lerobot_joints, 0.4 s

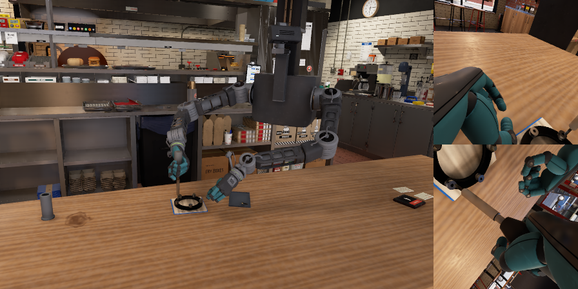R joints 64 44 -74 75 91 -20 -119, 762 -223 170, 96 -3 -27, -8 92 -38, 0, tips 37 65 102, 20 36 71, 5 37 70, -9 33 65. L joints 59 12 -84 69 12 -38 125, 677 -96 74, 26 -69 -67, -94 -35 0, 5, tips 18 -33 106, 18 -62 108, 6 -44 74, -10 -40 66. Torso joints 322. Base. Camera 1716 474 623, -86 -44 -27, -46 88 3
{"right_j1.pos": 63.5, "right_j2.pos": 44.2, "right_j3.pos": -73.9, "right_j4.pos": 75.3, "right_j5.pos": 91.0, "right_j6.pos": -19.8, "right_j7.pos": -119.3, "right_grip.pos": 0, "right_thumb_x.pos": 37.0, "right_thumb_y.pos": 64.9, "right_thumb_z.pos": 102.1, "right_index_x.pos": 19.8, "right_index_y.pos": 35.9, "right_index_z.pos": 70.8, "right_middle_x.pos": 5.4, "right_middle_y.pos": 37.0, "right_middle_z.pos": 69.6, "right_ring_x.pos": -9.5, "right_ring_y.pos": 33.3, "right_ring_z.pos": 65.3, "left_j1.pos": 59.4, "left_j2.pos": 12.4, "left_j3.pos": -83.6, "left_j4.pos": 69.4, "left_j5.pos": 12.0, "left_j6.pos": -38.3, "left_j7.pos": 124.6, "left_grip.pos": 5, "left_thumb_x.pos": 18.0, "left_thumb_y.pos": -32.8, "left_thumb_z.pos": 105.9, "left_index_x.pos": 18.1, "left_index_y.pos": -62.0, "left_index_z.pos": 108.1, "left_middle_x.pos": 6.4, "left_middle_y.pos": -43.5, "left_middle_z.pos": 73.8, "left_ring_x.pos": -10.1, "left_ring_y.pos": -40.1, "left_ring_z.pos": 66.0, "t1.pos": 322.2, "forward.pos": 0.0, "left.pos": 0.0, "turn_left.pos": 0.0}

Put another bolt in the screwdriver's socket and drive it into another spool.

{"right_j1.pos": 63.6, "right_j2.pos": 44.1, "right_j3.pos": -73.8, "right_j4.pos": 75.0, "right_j5.pos": 91.1, "right_j6.pos": -20.3, "right_j7.pos": -119.3, "right_grip.pos": 0, "right_thumb_x.pos": 34.0, "right_thumb_y.pos": 74.1, "right_thumb_z.pos": 96.5, "right_index_x.pos": 21.6, "right_index_y.pos": 44.9, "right_index_z.pos": 54.8, "right_middle_x.pos": 7.0, "right_middle_y.pos": 43.1, "right_middle_z.pos": 49.8, "right_ring_x.pos": -9.5, "right_ring_y.pos": 42.4, "right_ring_z.pos": 46.3, "left_j1.pos": 61.0, "left_j2.pos": 10.7, "left_j3.pos": -84.7, "left_j4.pos": 67.6, "left_j5.pos": 15.6, "left_j6.pos": -39.7, "left_j7.pos": 121.4, "left_grip.pos": 5, "left_thumb_x.pos": 18.1, "left_thumb_y.pos": -32.7, "left_thumb_z.pos": 105.4, "left_index_x.pos": 18.1, "left_index_y.pos": -61.8, "left_index_z.pos": 108.1, "left_middle_x.pos": 6.4, "left_middle_y.pos": -42.8, "left_middle_z.pos": 73.5, "left_ring_x.pos": -9.9, "left_ring_y.pos": -40.3, "left_ring_z.pos": 65.4, "t1.pos": 322.3, "forward.pos": -0.1, "left.pos": -0.1, "turn_left.pos": 0.0}
